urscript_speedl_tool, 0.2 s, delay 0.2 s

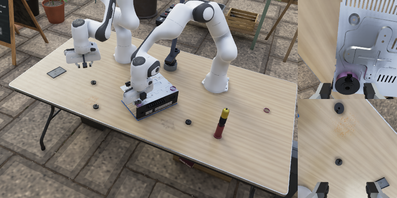R -341 985 1348, 0 100 0, -96 0 -26, 56. L -9 1087 1162, 1 100 1, 75 -1 67, 48. Camera 1215, 3 68 73, 100 -5 0

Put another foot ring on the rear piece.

speedl(in_tool([0.000, 0.000, 0.000, 0.00, 0.00, 0.00]), a=5) # right
rq_move(77) # right
speedl(in_tool([-0.068, 0.006, -0.107, -0.01, 0.00, -0.13]), a=5) # left
rq_move(76) # left
